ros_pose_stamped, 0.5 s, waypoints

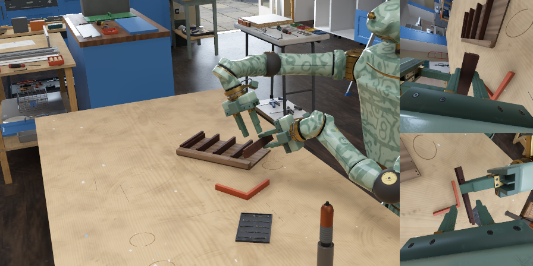R 572 -127 964, -24 34 -91, -52 74 42, 44. L 527 -127 924, 52 -74 -42, -25 34 -91, 28. Base. Camera 1199 1295 1598, -28 -88 -38, -94 32 -6
right_pose: {position: {x: 0.5721, y: -0.1270, z: 0.9642}, orientation: {x: 0.292, y: -0.932, z: -0.206, w: 0.066}}
right_gripper: {position: 0.0441}
left_pose: {position: {x: 0.5273, y: -0.1268, z: 0.9236}, orientation: {x: -0.256, y: 0.803, z: -0.512, w: 0.162}}
left_gripper: {position: 0.0276}
base: {forward: 0.0000, left: 0.0000, turn_left: 0.000}

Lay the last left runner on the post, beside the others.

right_pose: {position: {x: 0.5597, y: -0.1119, z: 0.9231}, orientation: {x: 0.296, y: -0.930, z: -0.206, w: 0.068}}
left_pose: {position: {x: 0.5274, y: -0.1266, z: 0.9234}, orientation: {x: -0.257, y: 0.804, z: -0.512, w: 0.162}}
left_gripper: {position: 0.0166}
base: {forward: 0.0000, left: 0.0001, turn_left: 0.000}
